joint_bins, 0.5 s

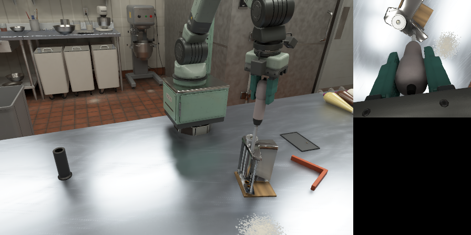R joints -4 26 -8 94 12 64 59, 482 -23 343, -5 13 -99, 94 35 0, 35. Camera 975 -466 579, -84 32 -44, 35 94 1

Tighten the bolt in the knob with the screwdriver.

128 126 128 126 127 132 129 69
